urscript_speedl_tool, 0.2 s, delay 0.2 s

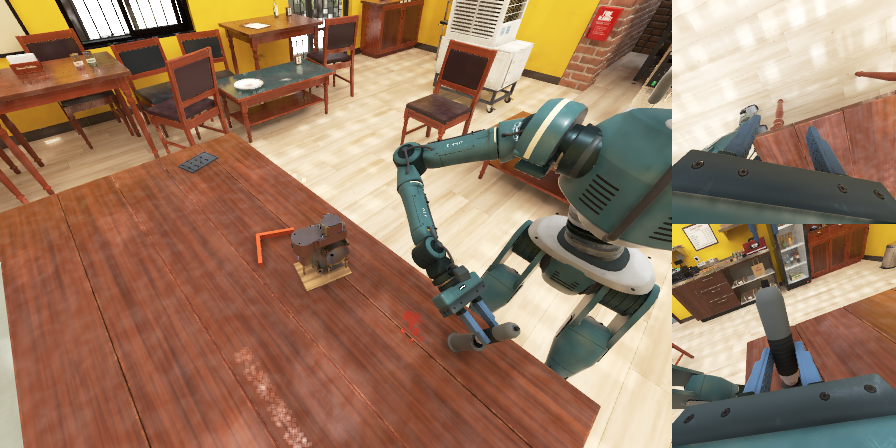R 331 613 298, 53 35 -77, -83 6 -55, 30. L 552 489 -49, 0 100 0, -99 0 -15, 64. Base. Camera 766, 0 70 72, 100 -1 0

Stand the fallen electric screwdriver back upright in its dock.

speedl(in_tool([-0.017, -0.009, -0.071, 0.09, 0.45, -0.07]), a=5) # right
rq_move(252) # right
speedl(in_tool([0.000, 0.000, 0.000, 0.00, 0.00, 0.00]), a=5) # left
rq_move(107) # left
set_base([0.000, 0.000, 0.00])
